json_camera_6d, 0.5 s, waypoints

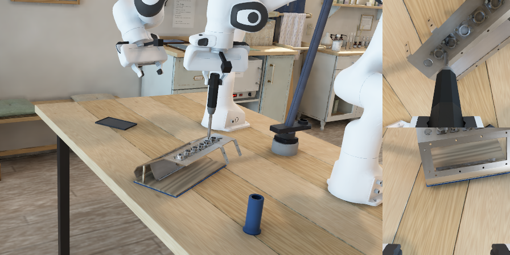R -145 -197 1574, 40 91 -15, -67 17 -73, 80. L 72 -145 1385, -9 94 34, -96 1 -27, 28. Camera 595, 8 -95 -31
{"right": {"position": [-0.145, -0.197, 1.574], "rotation": [0.632, -0.387, -0.671, -0.665, 0.173, -0.726], "gripper": 0.080}, "left": {"position": [0.072, -0.145, 1.385], "rotation": [0.254, 0.348, -0.902, -0.963, 0.007, -0.269], "gripper": 0.028}}

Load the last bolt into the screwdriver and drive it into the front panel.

{"right": {"position": [-0.145, -0.197, 1.574], "rotation": [0.632, -0.387, -0.671, -0.665, 0.173, -0.726], "gripper": 0.080}, "left": {"position": [0.071, -0.142, 1.385], "rotation": [0.254, 0.346, -0.903, -0.963, 0.004, -0.270], "gripper": 0.000}}
